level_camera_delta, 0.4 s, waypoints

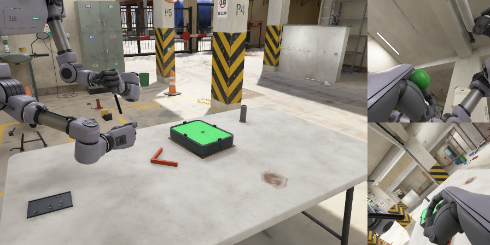R -223 387 951, -12 13 98, 99 -6 13, 0, tips 15 41 108, 21 51 109, 5 44 65, -12 42 58, -27 39 53. L -353 212 1039, -80 -14 -59, -50 71 51, 0, tips 15 -22 123, 19 -29 115, 5 -43 77, -11 -39 75, -27 -36 73. Base. Camera 641, 0 37 93, 100 1 0

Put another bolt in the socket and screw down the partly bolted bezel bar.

R493480513521530479500t501502500i500496497m500500500r500500500l500500500 L500500500500500499500t503483497i499516486m500500497r500499491l500499486
